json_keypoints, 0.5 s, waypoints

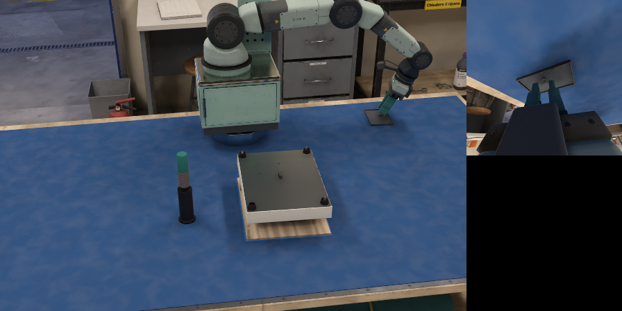R -26 516 34, -13 -40 -91, 95 -30 -1, 20. Camera 1823 -196 1024, -85 8 -52, 11 99 -3
{"arm": {"points": [-10.4, 563.8, 143.5, -45.4, 522.1, 34.6, -7.2, 510.3, 34.3]}}

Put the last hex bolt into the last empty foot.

{"arm": {"points": [-10.2, 560.4, 128.0, -43.3, 518.2, 19.2, -9.0, 507.5, 18.8]}}
